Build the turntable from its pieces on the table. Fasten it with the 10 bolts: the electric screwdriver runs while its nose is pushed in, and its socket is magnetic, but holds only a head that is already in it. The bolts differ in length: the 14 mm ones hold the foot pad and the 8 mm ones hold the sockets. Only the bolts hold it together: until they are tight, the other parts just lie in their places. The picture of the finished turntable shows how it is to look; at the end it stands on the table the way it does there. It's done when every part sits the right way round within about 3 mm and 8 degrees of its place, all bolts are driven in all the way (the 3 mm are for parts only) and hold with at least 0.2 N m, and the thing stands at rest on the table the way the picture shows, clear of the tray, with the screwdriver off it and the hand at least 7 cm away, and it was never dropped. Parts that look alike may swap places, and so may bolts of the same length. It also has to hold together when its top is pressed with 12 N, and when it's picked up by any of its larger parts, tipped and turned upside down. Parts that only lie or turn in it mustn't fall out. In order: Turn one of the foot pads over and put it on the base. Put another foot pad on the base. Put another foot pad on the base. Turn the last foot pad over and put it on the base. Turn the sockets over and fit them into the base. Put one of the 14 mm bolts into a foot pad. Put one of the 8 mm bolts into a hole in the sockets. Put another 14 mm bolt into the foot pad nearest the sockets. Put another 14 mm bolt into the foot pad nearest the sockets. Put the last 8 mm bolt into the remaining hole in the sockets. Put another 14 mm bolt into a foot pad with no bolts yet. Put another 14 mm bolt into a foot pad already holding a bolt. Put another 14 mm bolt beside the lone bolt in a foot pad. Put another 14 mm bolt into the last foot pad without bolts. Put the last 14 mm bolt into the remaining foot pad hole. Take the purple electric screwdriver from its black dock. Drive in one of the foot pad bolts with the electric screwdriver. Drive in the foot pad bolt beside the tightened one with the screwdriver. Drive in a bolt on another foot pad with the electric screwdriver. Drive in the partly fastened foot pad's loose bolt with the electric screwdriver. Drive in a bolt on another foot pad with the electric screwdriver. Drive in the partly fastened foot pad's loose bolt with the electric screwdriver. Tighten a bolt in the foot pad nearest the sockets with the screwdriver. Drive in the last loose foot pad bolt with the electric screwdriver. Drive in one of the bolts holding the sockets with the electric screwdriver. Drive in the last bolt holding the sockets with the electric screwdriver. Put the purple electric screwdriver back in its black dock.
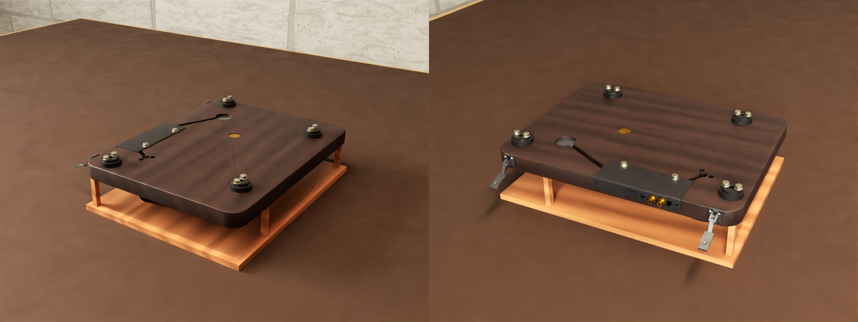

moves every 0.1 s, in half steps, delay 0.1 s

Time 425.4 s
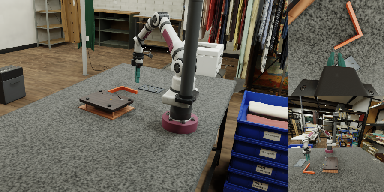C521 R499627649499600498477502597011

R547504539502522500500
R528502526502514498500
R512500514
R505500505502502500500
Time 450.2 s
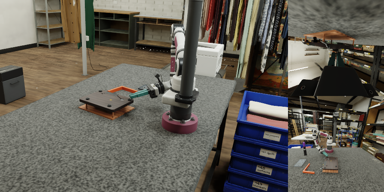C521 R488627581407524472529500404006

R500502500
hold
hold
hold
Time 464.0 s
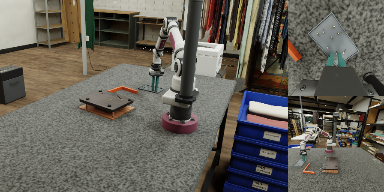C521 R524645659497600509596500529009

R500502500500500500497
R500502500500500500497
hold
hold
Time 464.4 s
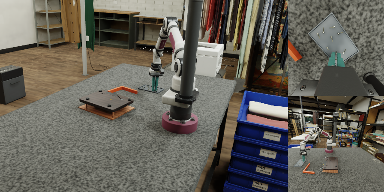C521 R524645659497600509596500529007

hold
hold
R500502500500500500496
R500502500500500500497
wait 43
R500500500
R502496498
R499488496498500500500
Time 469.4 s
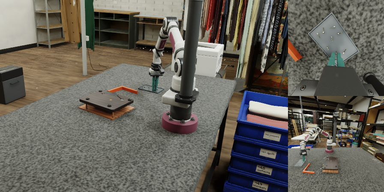C521 R524645659497600509596500529006

R493476493496502501500
R479464485494504503500
R465456471489508506500
R453452459481514507500
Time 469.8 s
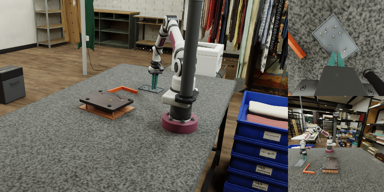C521 R522640657496600507596502527006

R440456445473518510500
R429460435467520511500
R424464429463522512500
R421470426459522513500
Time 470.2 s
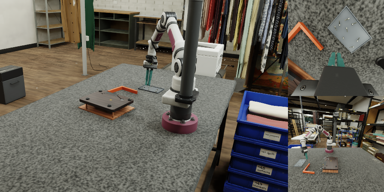C521 R508630645489599489598512513006

R421474424456522513500
R422476421453520512500
R424480419449520510500
R424484417445520509500
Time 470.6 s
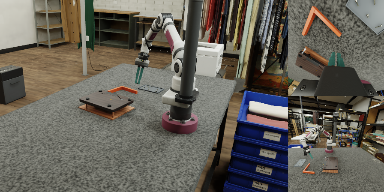C521 R492624629478590462598520492006

R423486415442520505500
R427486414439518502500
R429490414435518500500
R436500417435516498500
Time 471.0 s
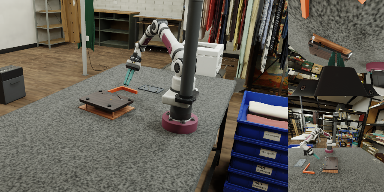C521 R477622611470568433595515472006

R444512428441514497500
R457522444451510498500
R472526464467506497500
R483526481482504499500
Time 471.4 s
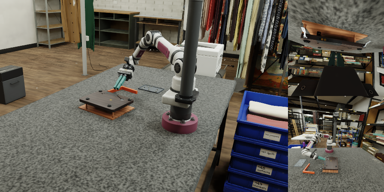C521 R467624599465542416592500462006

R491520491
R498512498
hold
hold
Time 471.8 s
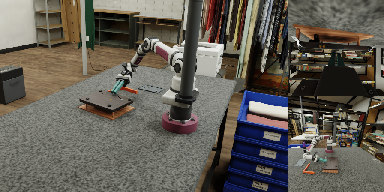C521 R465628596464535413592497461006

hold
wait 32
R500502500
R500502500498500498500
R500502500
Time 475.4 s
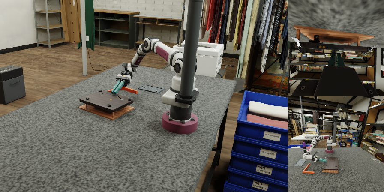C521 R465628596464535413592496460006

R500504500
R500504500
R500504500
R500504500
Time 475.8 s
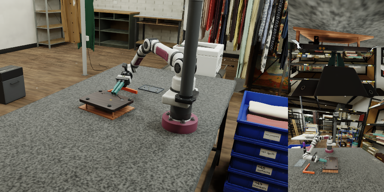C521 R465629596464535413592496460006

R500504500
hold
R500502500
hold
hold
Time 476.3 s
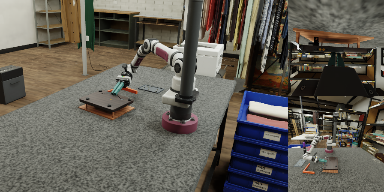C521 R465630596464535413592496460006

hold
hold
hold
R500500500500500500506
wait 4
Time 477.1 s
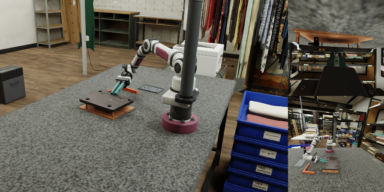C521 R465630596464535413592496460012

hold
hold
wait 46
R500498500
R500494500
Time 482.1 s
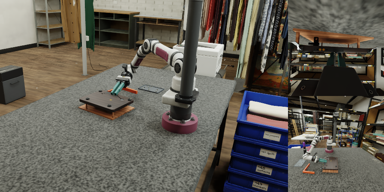C521 R465630596464535413592496460012

R500486500
R502478502502500500500
R510474513510500498500
R519472527520500499500
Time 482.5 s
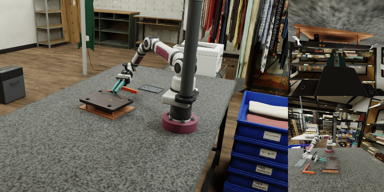C521 R465626597464536414592496460012

R534476545532498497500
R548482561541496493500
R558492574549496490500
R563498579553496487500
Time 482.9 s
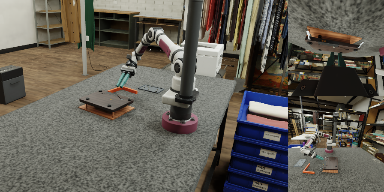C521 R475622609467561428592504461012

R568504580552496485500
R570508580550494486500
R572512580546494484500
R573512577544496483500
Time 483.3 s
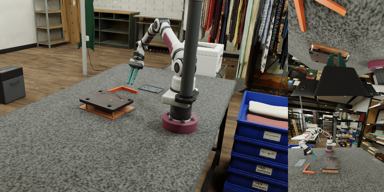C521 R489623626476585453594508466012

R573516575542496483500
R575520575542496483500
R575524573538496484500
R574526571536496484500
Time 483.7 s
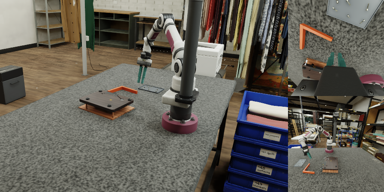C521 R505627641487597478595507471012

R576528569534496482500
R578530566532496483500
R575536561528496485500
R567540554524496488500
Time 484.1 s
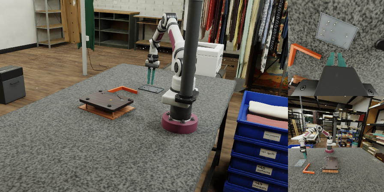C521 R520633654497600499597502475012

R551540542519498491500
R537536528513498494500
R521530517
R508520509504500497500
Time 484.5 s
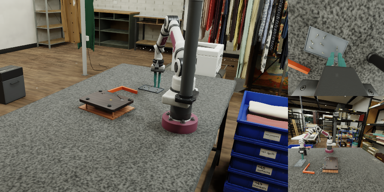C521 R529640661501600508597501476012

R501512504
hold
hold
hold
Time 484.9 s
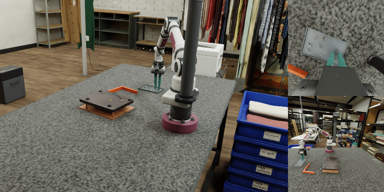C521 R529642661502600509597500476012

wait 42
R500502500
R500506500
R500510502
R500512502
R500512500
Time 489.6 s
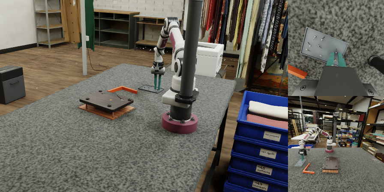C521 R529643662502600509597500476012

R500510500
hold
R500502500500500500497
hold
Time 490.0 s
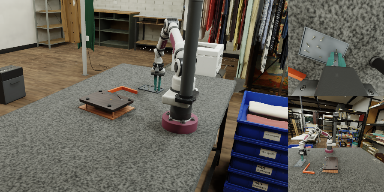C521 R529645661502600509597500476012

hold
R500502500500500500497
hold
hold
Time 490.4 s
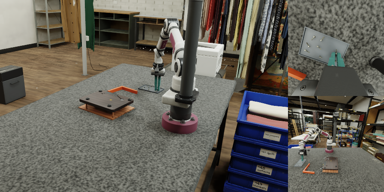C521 R529645662502600509597500476007

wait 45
R500500500
R500496500
R498490498
R491478495498500502500
